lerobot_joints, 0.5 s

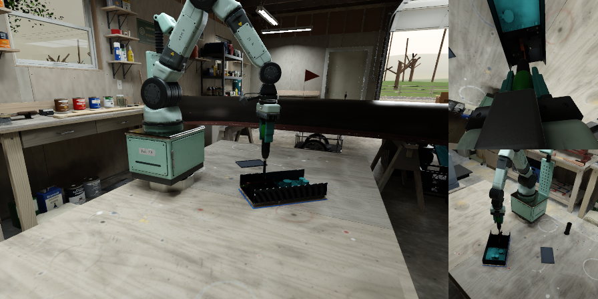R joints -2 25 12 121 -9 35 -18, 390 57 229, 0 0 -100, 63 -77 0, 37. Camera 613 -800 418, -40 88 -26, 91 42 1
{"j1.pos": -2.3, "j2.pos": 24.9, "j3.pos": 12.4, "j4.pos": 120.9, "j5.pos": -9.4, "j6.pos": 35.2, "j7.pos": -18.3, "grip.pos": 39}

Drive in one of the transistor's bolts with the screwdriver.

{"j1.pos": -1.3, "j2.pos": 21.2, "j3.pos": 13.5, "j4.pos": 119.9, "j5.pos": -7.8, "j6.pos": 39.6, "j7.pos": -19.6, "grip.pos": 1}
